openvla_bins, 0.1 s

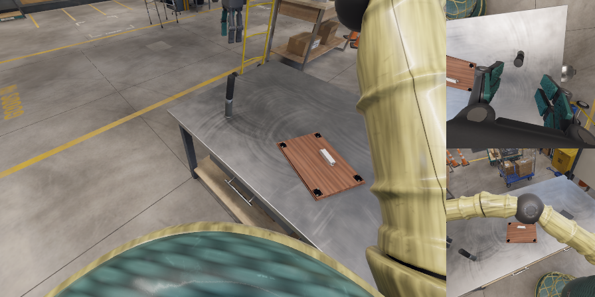R 31 -445 708, 0 64 77, -32 -72 61, 70. Camera 663, 0 -64 -77

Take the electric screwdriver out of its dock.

128 137 139 128 128 128 160
